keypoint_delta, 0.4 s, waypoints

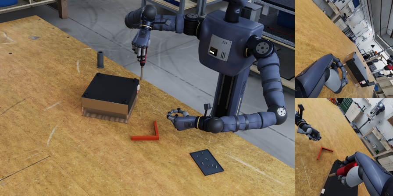R 33 841 1636, 0 100 6, -30 5 -95, 22, tips 15 27 124, 23 63 125, 6 63 125, -10 43 56, -22 42 51. L 180 1014 1440, -50 6 86, 84 -19 50, 0, tips 19 -39 106, 19 -51 108, 6 -45 63, -10 -43 56, -22 -42 51. Base. Camera 1152, 4 55 84, 100 -6 0

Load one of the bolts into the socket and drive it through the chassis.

R545490423495501487504499514t502521494i499488496m500490495r500499500l501499501 L451499518541462513537457520t502488493i502511492m500500500r500500500l500500500 B500500500
